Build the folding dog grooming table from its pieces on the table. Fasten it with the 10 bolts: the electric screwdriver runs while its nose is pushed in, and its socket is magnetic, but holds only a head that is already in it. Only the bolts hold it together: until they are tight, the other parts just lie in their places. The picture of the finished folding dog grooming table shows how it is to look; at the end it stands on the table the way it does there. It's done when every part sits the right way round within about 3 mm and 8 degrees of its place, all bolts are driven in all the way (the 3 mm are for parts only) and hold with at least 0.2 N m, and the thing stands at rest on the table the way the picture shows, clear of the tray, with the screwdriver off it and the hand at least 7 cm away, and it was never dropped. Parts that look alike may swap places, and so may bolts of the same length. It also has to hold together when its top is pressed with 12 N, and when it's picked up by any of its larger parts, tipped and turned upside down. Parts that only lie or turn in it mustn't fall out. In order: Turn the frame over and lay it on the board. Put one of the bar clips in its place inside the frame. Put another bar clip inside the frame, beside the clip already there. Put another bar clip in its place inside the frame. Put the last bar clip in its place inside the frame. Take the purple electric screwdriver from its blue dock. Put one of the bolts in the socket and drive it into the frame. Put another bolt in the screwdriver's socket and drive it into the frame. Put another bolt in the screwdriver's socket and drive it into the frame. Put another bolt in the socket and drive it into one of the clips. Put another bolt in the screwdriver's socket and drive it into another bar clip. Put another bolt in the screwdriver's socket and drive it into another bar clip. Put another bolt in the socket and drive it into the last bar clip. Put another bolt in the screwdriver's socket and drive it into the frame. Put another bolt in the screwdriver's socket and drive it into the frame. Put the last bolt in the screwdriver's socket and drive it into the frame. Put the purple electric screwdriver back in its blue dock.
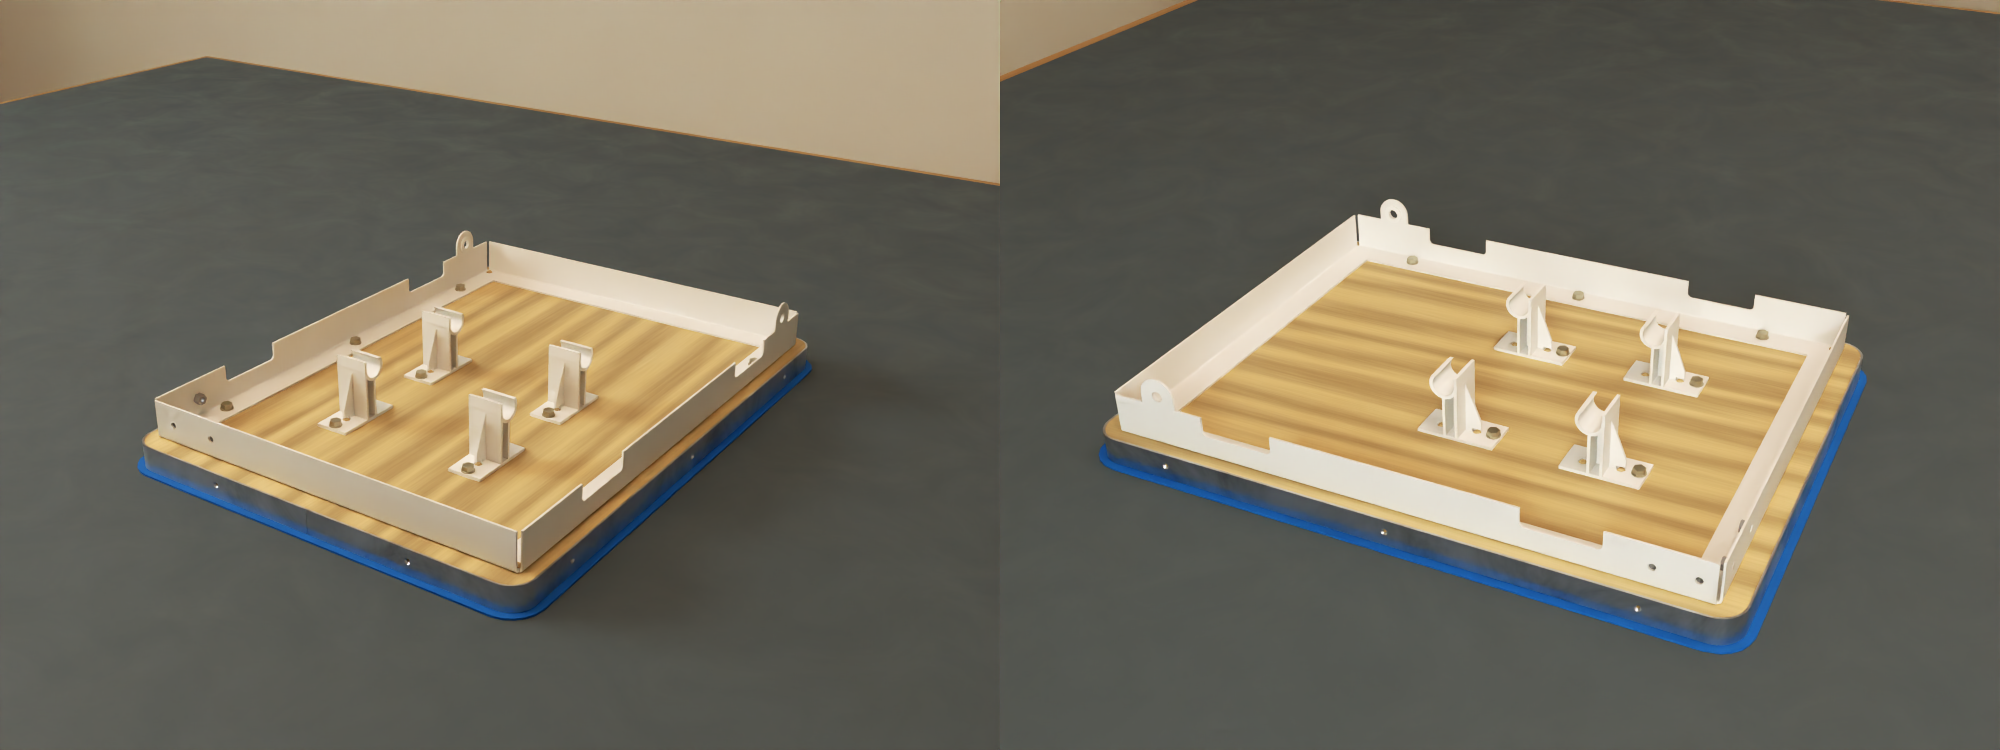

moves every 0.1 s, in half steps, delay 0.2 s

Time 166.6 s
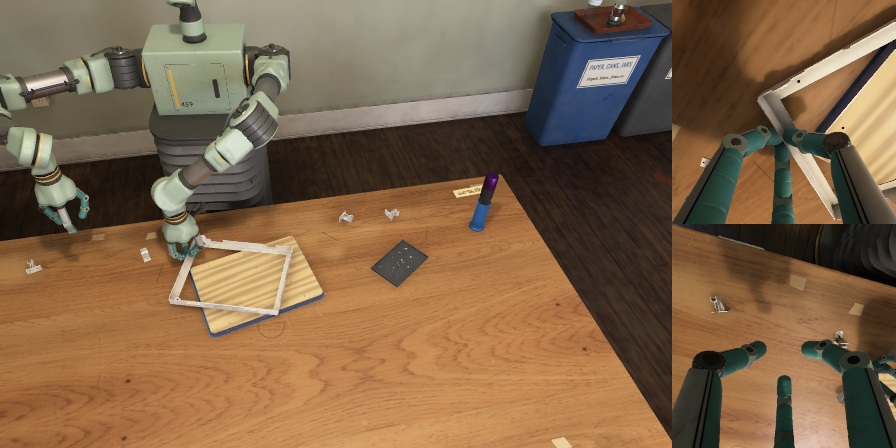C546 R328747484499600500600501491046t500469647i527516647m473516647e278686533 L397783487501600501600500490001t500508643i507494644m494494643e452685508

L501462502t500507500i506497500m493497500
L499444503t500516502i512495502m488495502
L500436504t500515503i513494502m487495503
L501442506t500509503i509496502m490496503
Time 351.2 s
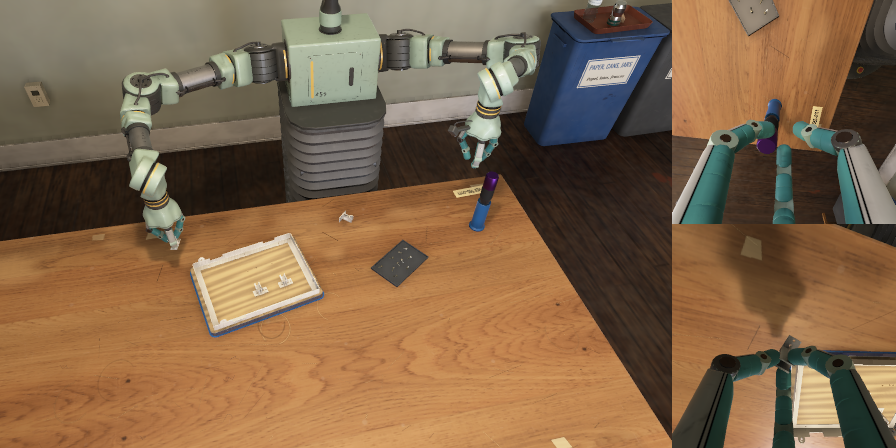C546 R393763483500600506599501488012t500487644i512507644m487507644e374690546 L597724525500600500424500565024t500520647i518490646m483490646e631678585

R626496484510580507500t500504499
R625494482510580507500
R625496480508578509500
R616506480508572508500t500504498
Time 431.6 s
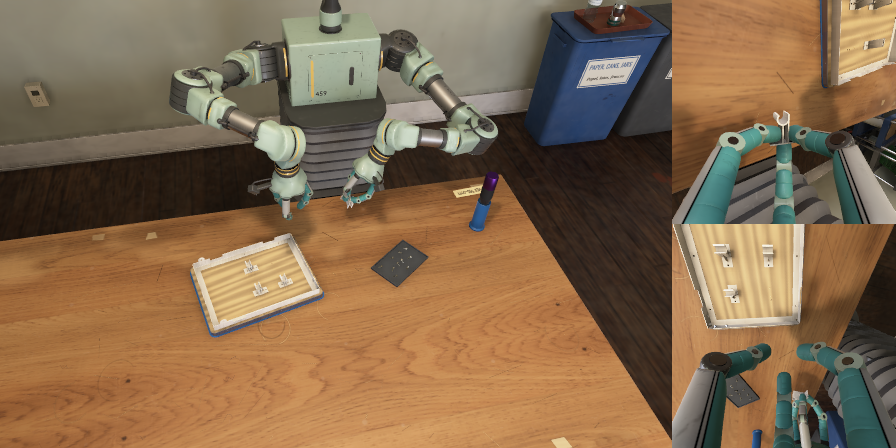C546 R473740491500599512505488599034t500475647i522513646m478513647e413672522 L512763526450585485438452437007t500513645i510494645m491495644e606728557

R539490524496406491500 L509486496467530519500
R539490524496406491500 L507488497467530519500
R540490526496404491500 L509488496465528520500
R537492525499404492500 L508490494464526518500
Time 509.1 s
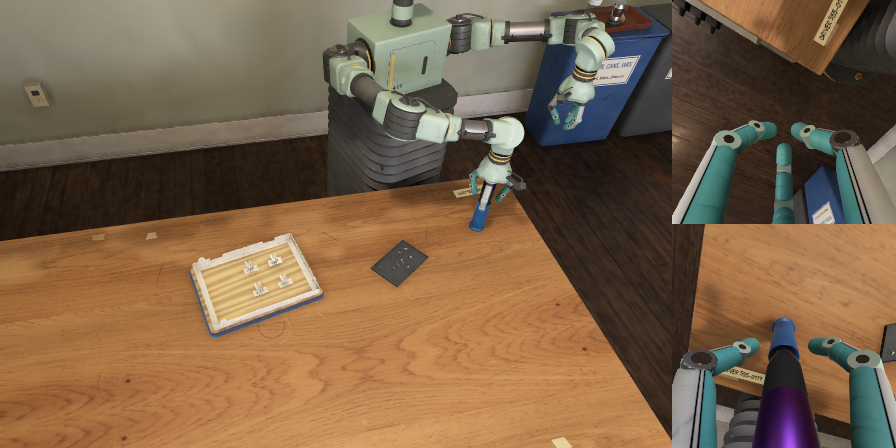C546 R612760523499600500401499490063t500460646i534520647m466520647e543687519 L672725569500600500406500533020t500518646i516491647m485491647e688684635

Rt500500501i501500501m499500501
Rt500500502i501501503m499500503
Ri504502503m497502503
Rt500511497i487493496m513493495
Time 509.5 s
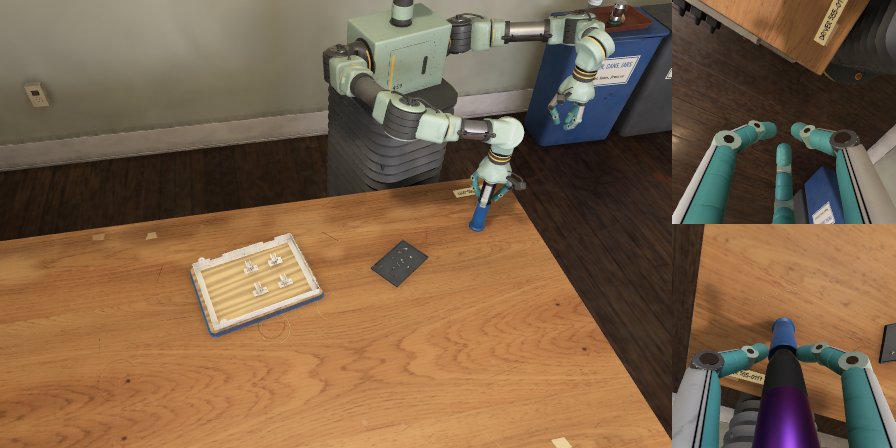C546 R612760523499600500401499490036t500471644i521513643m479512644e542687519 L672725569500600500406500533020t500518646i516491647m485491647e688684635

Rt500521492i474485487m526485486
Rt500524489i471483483m528484483
R498498501t500493503i507504503m493504503
Rt500501501i495497499m505498499
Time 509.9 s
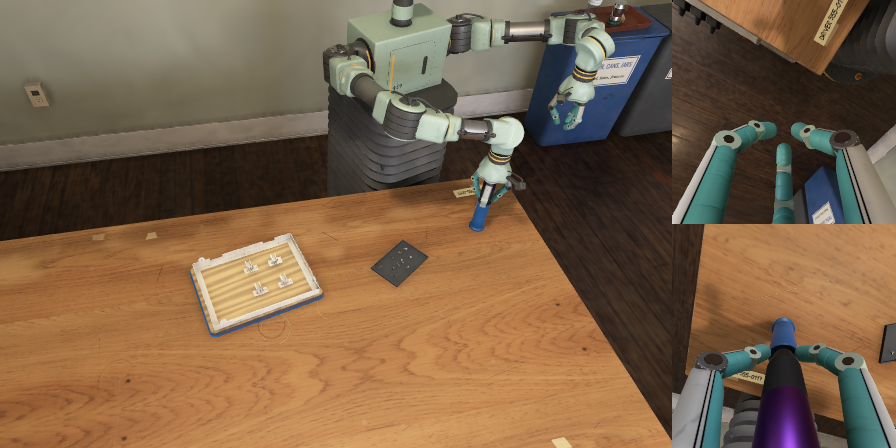C546 R611760523499600500401499490027t500478644i518511644m481510644e542687519 L672725569500600500406500533020t500518646i516491647m485491647e688684635

Rt500513495i481489490m519489490
Rt500525486i468482477m532482477
R498496501t500524487i469482477m532482477
Rt500523487
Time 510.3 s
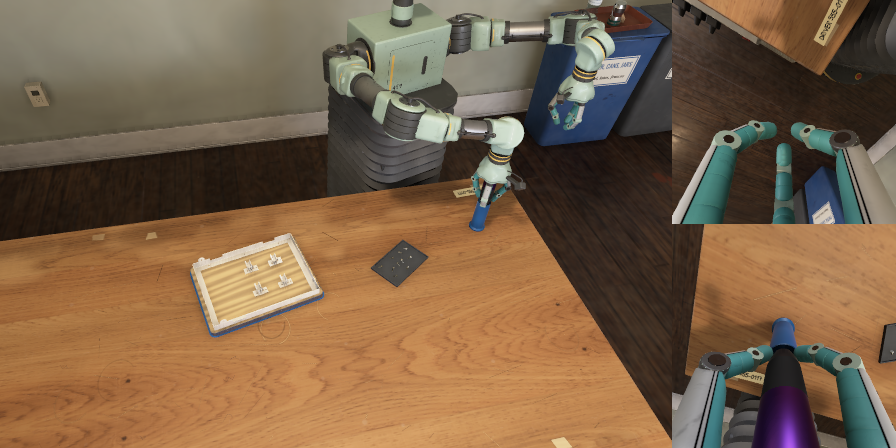C546 R611760523499600500401499490027t500478645i518510645m481510645e543687519 L672725569500600500406500533020t500518646i516491647m485491647e688684635

hold
hold
Ri469483477
hold
Rm531483477
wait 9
Rm531484477
hold
hold
Rt500522488i469483477
hold
hold
R498494501
R496490502
R496480502
R496466502
R495444504
R495420504
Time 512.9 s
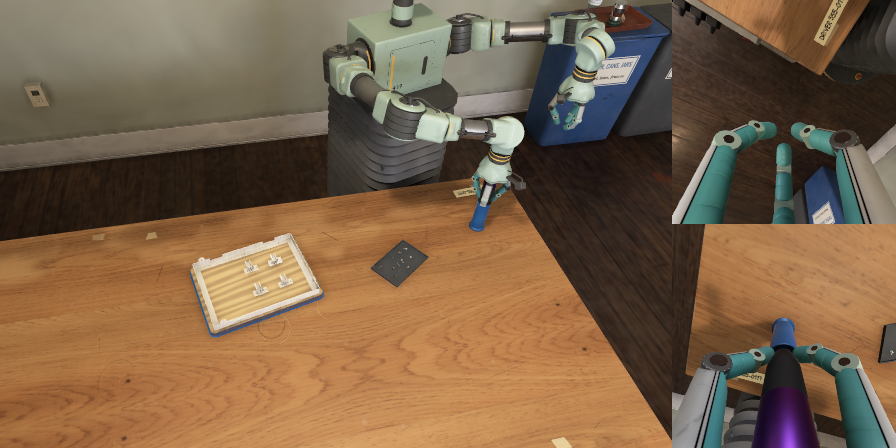C546 R612759522499600500401499490025t500479644i517510644m482510644e542687519 L672725569500600500406500533020t500518646i516491647m485491647e688684635

R493398505m532484477
R495386504
R495386504
R496394502
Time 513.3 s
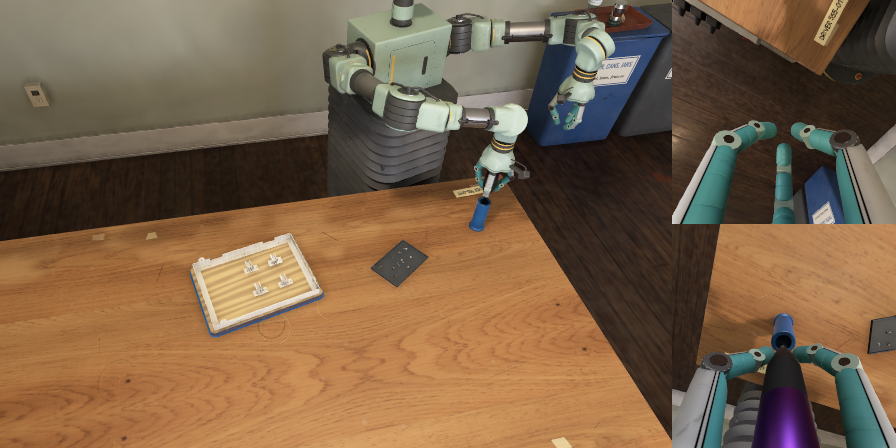C546 R611747523500600500401500490025t500479644i517510644m482510644e541679520 L672725569500600500406500533020t500518646i516491647m485491647e688684635

R496412502
R497436499
R497460499i468484477
hold
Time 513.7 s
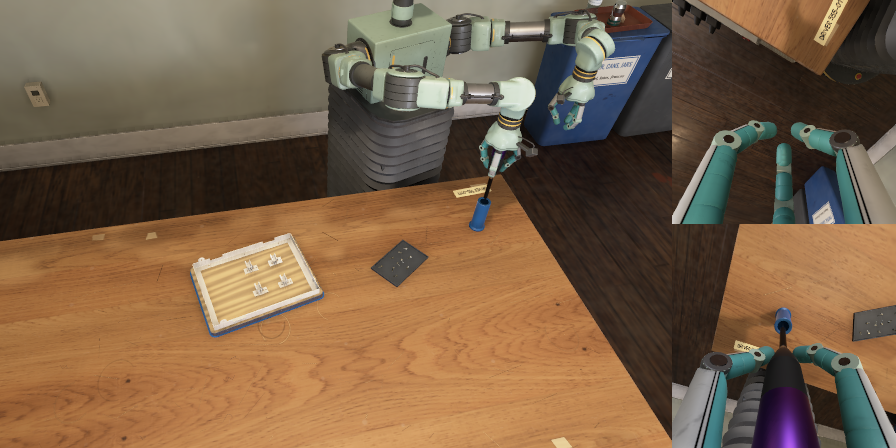C546 R611729523500600500401500490025t500479644i518510644m482510644e540668523 L672725569500600500406500533020t500518646i516491647m485491647e688684635

hold
hold
hold
hold
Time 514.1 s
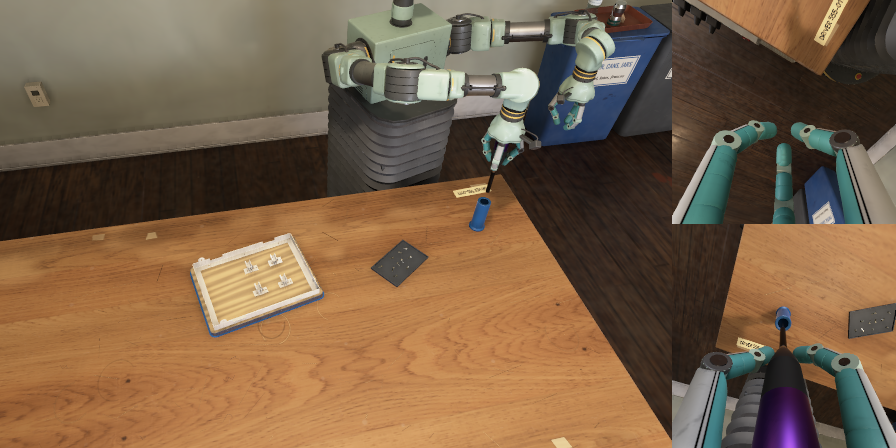C546 R611725523499600500401499490025t500479644i517510644m482510644e541665524 L672725569500600500406500533020t500518646i516491647m485491647e688684635

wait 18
Rm532485477
hold
hold
hold
hold
hold
hold
hold
hold
hold
Ri468483476
hold
hold
hold
hold
hold
hold
hold
Rt500521488
Lt500505502i504497502m495497502
Lt500523506i520489505m480488505
Lt500542505i539478504m461477504
Lt500552499i547473499m453473499
Lt500540495i537479495m463479495
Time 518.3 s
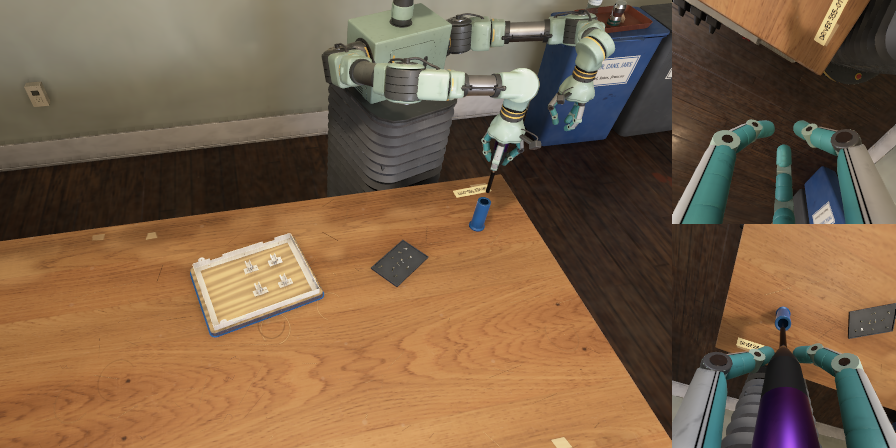C546 R611725523499600500401499490025t500479644i517510644m482510644e541665524 L672725569500600500406500533035t500526649i522487649m478487649e688684635

Lt500522494i520488494
hold
Lt500503499
Lt500501500
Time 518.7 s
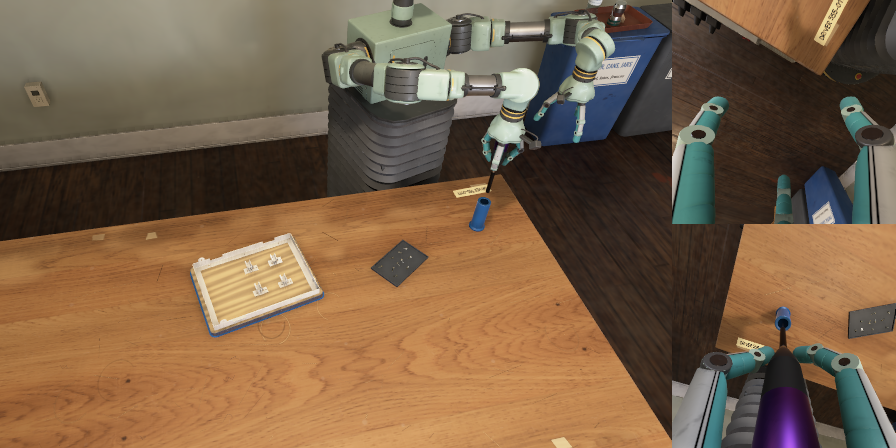C546 R611725523499600500401499490025t500479644i517510644m482510644e541665524 L672725569500600500406500533142t500579648i568461648m431460648e688684635

hold
hold
hold
hold
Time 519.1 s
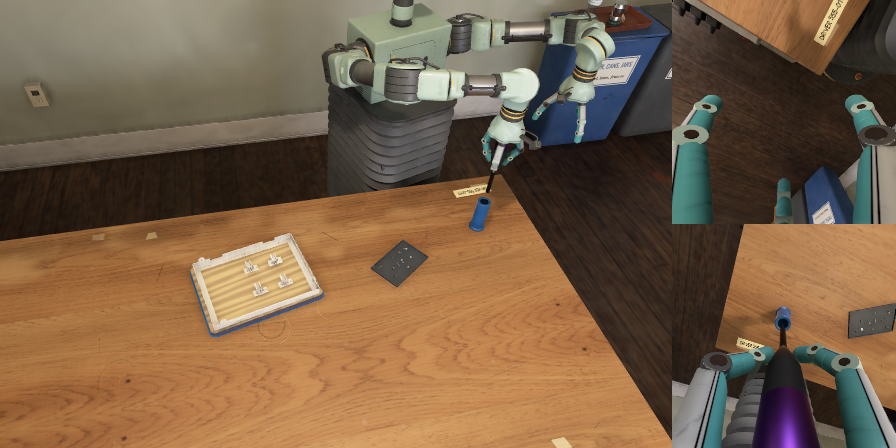C546 R611725523499600500401499490025t500479644i517510644m482510644e541665524 L672725569500600500406500533142t500582647i571459647m429459647e688684635

hold
hold
hold
hold
hold
Ri468484476
hold
hold
hold
Rt500521489
hold
Rm533485476
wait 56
B498493496
B495479489
B492463481
B489451474
B487444470
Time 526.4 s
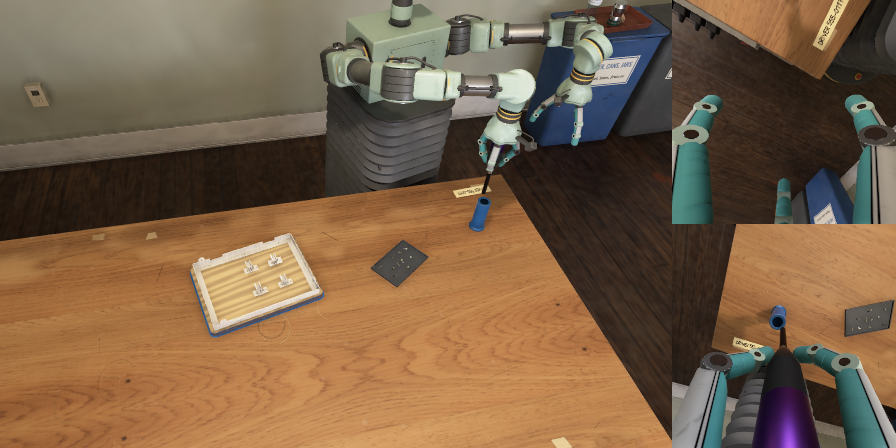C546 R606725521498600500400498492025t500479644i517510644m482510644e536665523 L668726566499600500406499535142t500582647i571459647m429459647e685684632

R492496501501500497500 B486442469
B487447472
B489457477
B493472484
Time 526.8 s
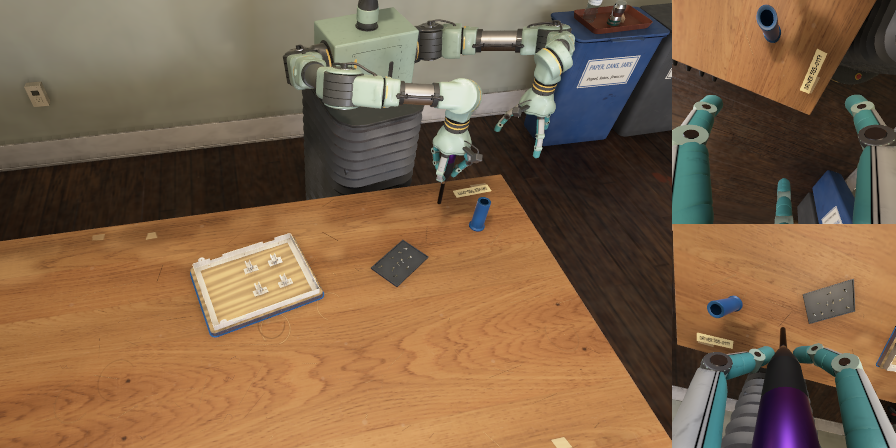C546 R570725509500600501400500500025t500479644i517510644m482510644e505665519 L635724550500600500410500543142t500582647i571459647m429459647e663684616

B497486492
B499489494
B499479489
R494494501 B497463480
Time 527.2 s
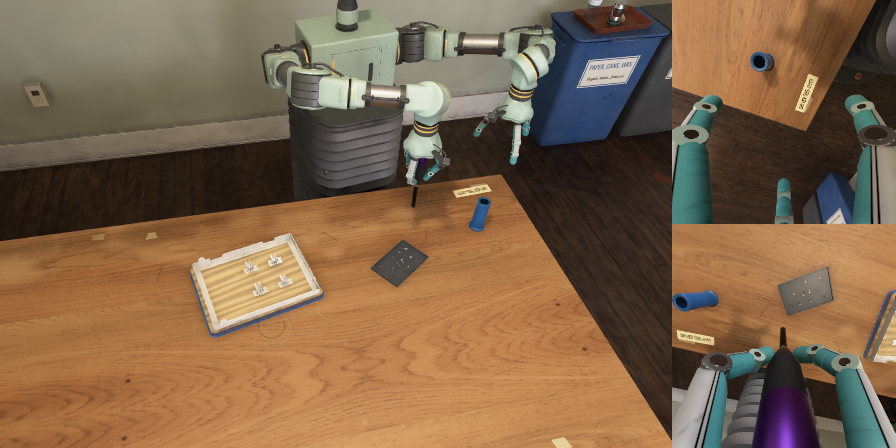C546 R556725507501600501400501504025t500479644i517510644m482510644e487665518 L622724544500600500411500546142t500582647i571459647m429459647e649684608

B495449473
B494441469
B494440469
R505496507 B495446472
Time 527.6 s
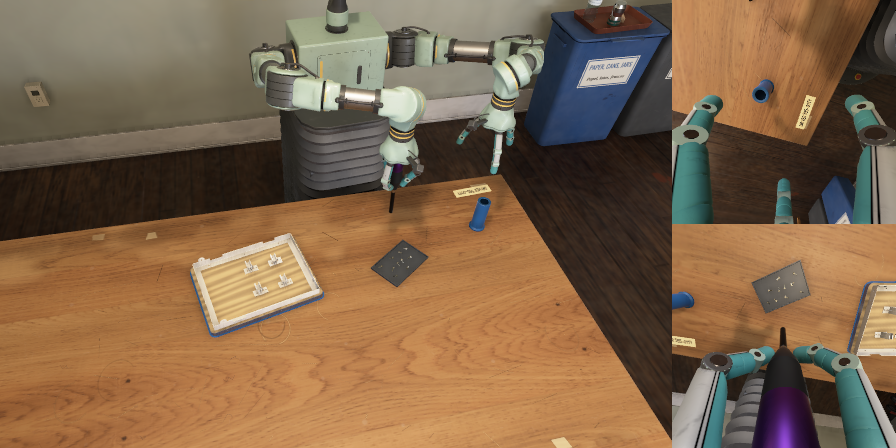C546 R534725500500600500401500510025t500479644i517510644m483510644e467665516 L603725534499600500414499552142t500582647i571459647m429459647e635684596

B496457477
B498471484
Rt500520490
hold
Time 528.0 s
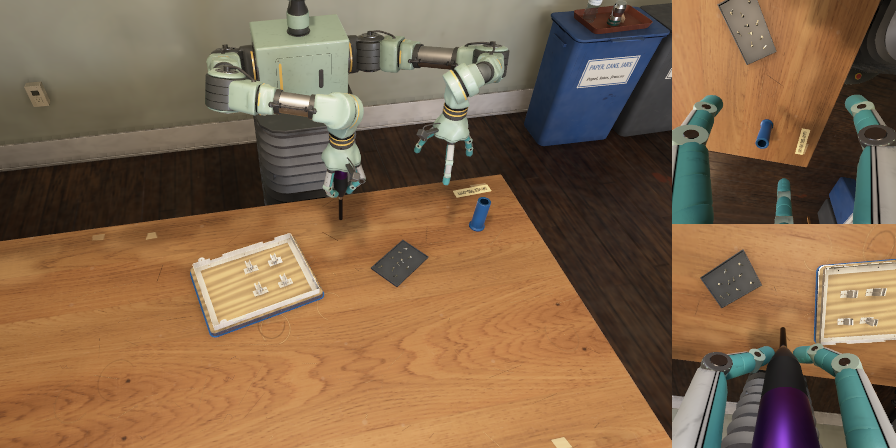C546 R503725494501600501402501518025t500479644i517510644m483510644e438665514 L574724522500600500419500558142t500582647i571459647m429459647e611684582

Ri468483475
hold
hold
hold
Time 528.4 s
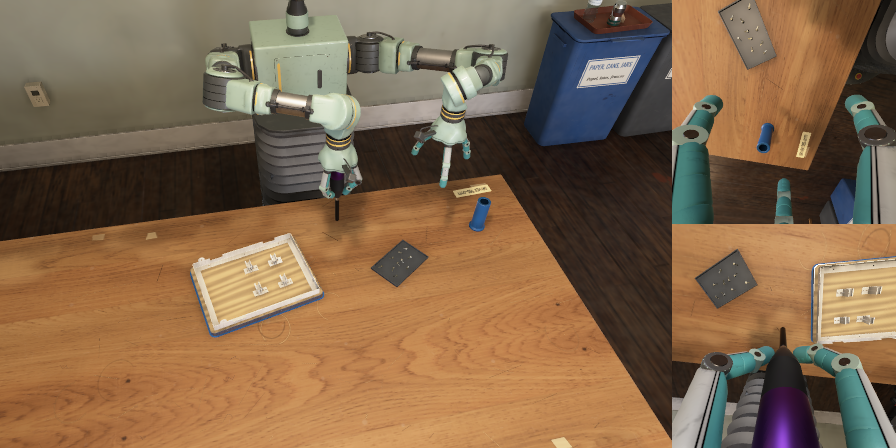C546 R503725494500600501402500518025t500479644i517510644m483510644e434665514 L574725521499600500419499558142t500582647i571459647m429459647e607684580

hold
hold
hold
hold
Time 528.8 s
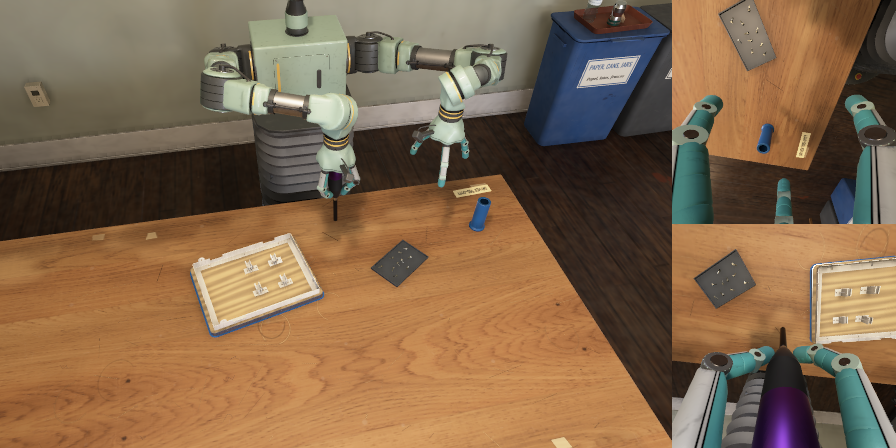C546 R501725493500600500402500518025t500479644i517510644m483510644e433665514 L572724521500600500419500559142t500582647i571459647m429459647e607684580

hold
hold
hold
hold
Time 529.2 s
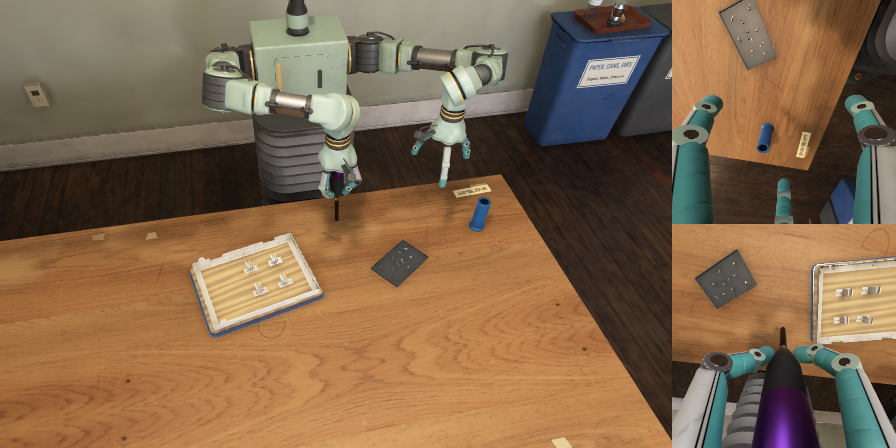C546 R502725493500600500402500518025t500479644i517510644m483510644e434665514 L573725521500600500419500558142t500582647i571459647m429459647e607684580

hold
hold
hold
hold
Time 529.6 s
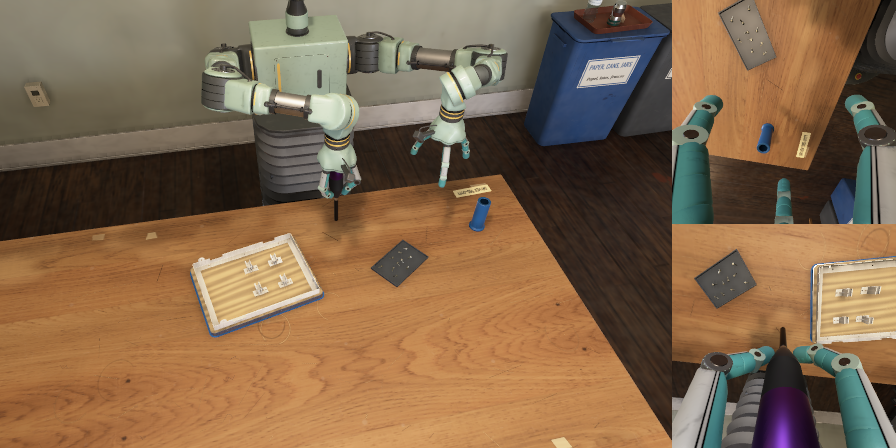C546 R502725493500600500402500518025t500479644i517510644m483510644e434665514 L573725521500600500419500558142t500582647i571459647m429459647e607684580

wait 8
Le498488501
Le497472503
Le495460509
Le493456510
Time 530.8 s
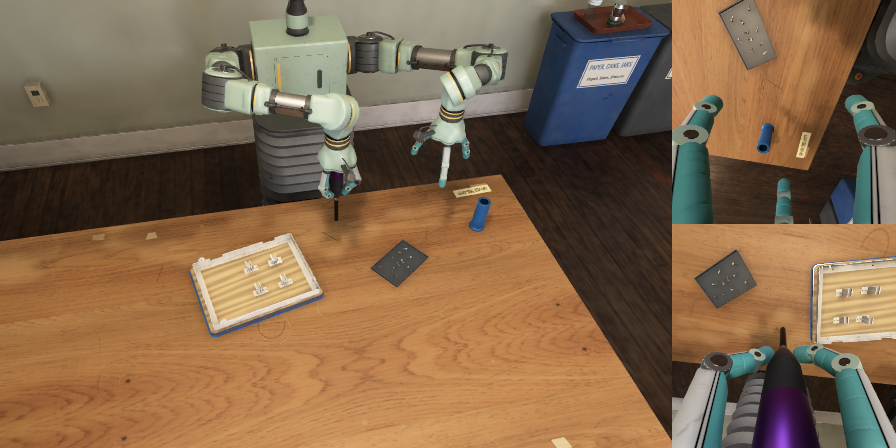C546 R502725493500600501402500518025t500479644i517510644m483510644e434665514 L573725521500600500419500558142t500582647i571459647m429459647e607683580

Le492458508
Le490456507
Le490454507
Le487454506
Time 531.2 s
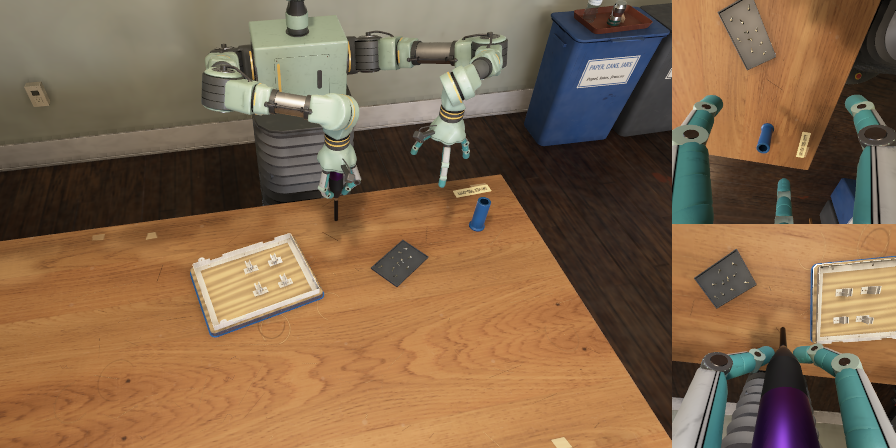C546 R502725493500600501402500518025t500479644i517510644m483510644e434665514 L573725521500600500419500558142t500582647i571459647m429459647e606676582

Le487456506
hold
hold
hold
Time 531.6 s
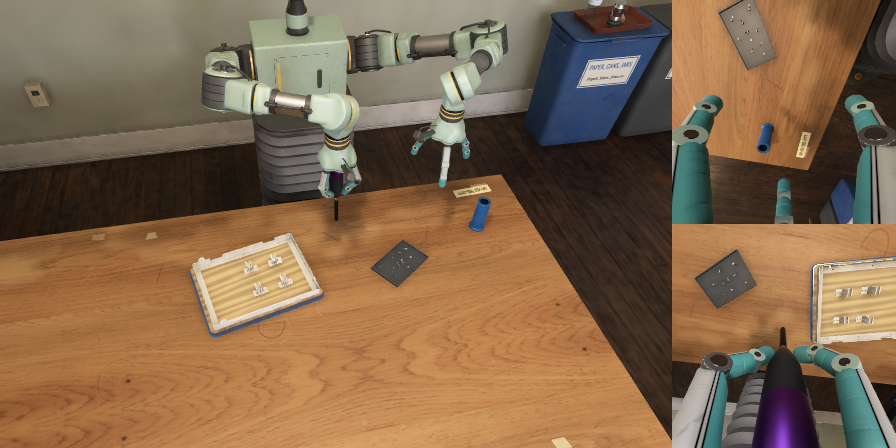C546 R502725493500600501402500518025t500479644i517510644m483510644e434665514 L573725521500600500419500558142t500582647i571459647m429459647e605668584

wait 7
Lt500499500i499501500m501500500
R493496503 L498500501500494500500
R482496504 L497502497500488500500t500498500i499501500m501501500
R462496503 L492508492500472500500t500495501i494504502m506503502
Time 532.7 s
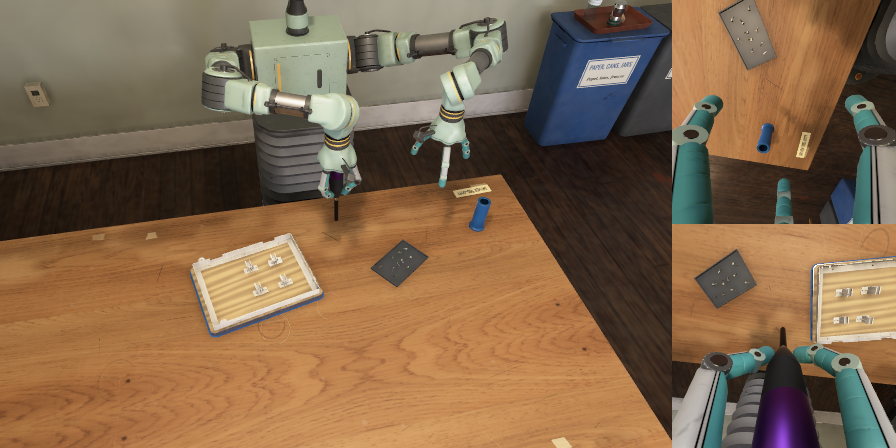C546 R502725493500600500402500518025t500479644i517510644m483510644e434665514 L573725521500600500419500558142t500582647i570459647m429459647e604667584

R442494502 L485516485500456500500t500484504i479512505m521512505
R414494498 L480524478499438498500t500475505i467519505m533519505
R391496500 L476530471499422498500t500468502i458524499m542524499
R375496498 L472534466499412498500t500479499i473515497m526516497
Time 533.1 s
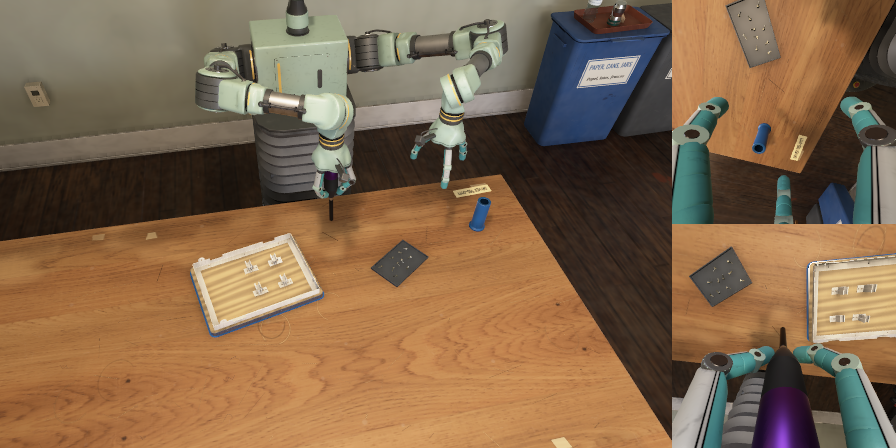C546 R497725494500600500402500518025t500479644i517510644m483510644e429665514 L572726520499600500411499547130t500574648i562464649m437464649e604668583

R372494497 L469536465500406500500t500481495i477513490m523513490
R372492497 L468536468500404500500t500517496i527484497m474485497
R373492499 L470536467500404500500t500516497i526485499m475485499
R371492500 L472536466499404498500i525486500m476486500
